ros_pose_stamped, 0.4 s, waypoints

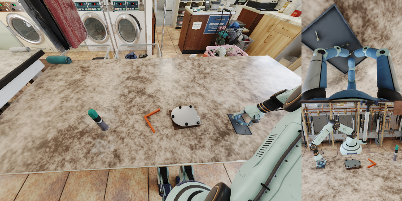R 357 -397 13, 5 31 -95, 94 31 15, 16, tips 0 -16 133, 14 8 132, -13 8 132. Base. Camera 57 207 639, 62 -3 -78, -4 -100 0
pose: {position: {x: 0.3571, y: -0.3966, z: 0.0129}, orientation: {x: -0.570, y: -0.807, z: -0.141, w: 0.069}}
gripper: {position: 0.0157}
thumb: {thumb_x: 0.0000, thumb_y: -0.0161, thumb_z: 0.1327}
index: {index_x: 0.0139, index_y: 0.0081, index_z: 0.1324}
middle: {middle_x: -0.0133, middle_y: 0.0077, middle_z: 0.1324}
base: {forward: 0.0000, left: 0.0000, turn_left: 0.000}

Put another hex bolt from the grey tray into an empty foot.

pose: {position: {x: 0.3572, y: -0.3958, z: 0.0044}, orientation: {x: -0.570, y: -0.807, z: -0.140, w: 0.070}}
thumb: {thumb_x: 0.0000, thumb_y: -0.0164, thumb_z: 0.1326}
index: {index_x: 0.0139, index_y: 0.0082, index_z: 0.1325}
middle: {middle_x: -0.0134, middle_y: 0.0078, middle_z: 0.1323}
base: {forward: 0.0000, left: -0.0002, turn_left: 0.000}
